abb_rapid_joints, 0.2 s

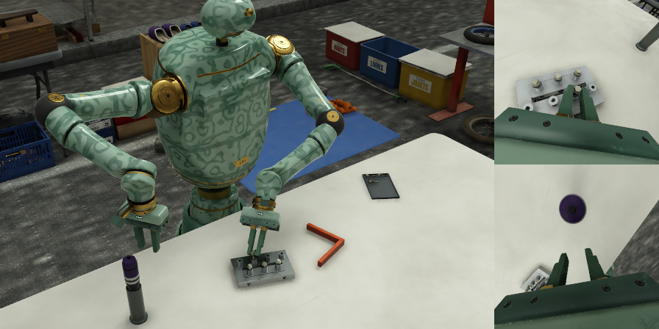R joints 36 105 -44 118 119 -83 -74, 328 -489 194, 0 0 -100, -90 -44 0, 32. L joints 71 -2 -108 86 29 -45 -105, 422 -208 58, 38 -67 -64, -87 -50 0, 13. Torso joints 314. Base. Camera 1303 -1056 1132, -62 58 -54, 69 72 -1
T_ROB_R: MoveAbsJ [35.7,105.2,-44.2,118.4,118.6,-82.6,-74.0], vmax, fine, tool0;
T_ROB_R: g_MoveTo 32.1;
T_ROB_L: MoveAbsJ [71.4,-1.7,-107.6,86.2,28.7,-45.0,-104.5], vmax, fine, tool0;
T_ROB_L: g_MoveTo 13.4;
Set_torso [314.1];
Set_base [0.0,0.0,0.0];

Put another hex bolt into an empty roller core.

T_ROB_L: MoveAbsJ [70.7,-1.7,-107.8,85.6,27.8,-44.4,-104.5], vmax, fine, tool0;
T_ROB_L: g_MoveTo 0.4;
Set_base [-0.1,0.0,0.0];
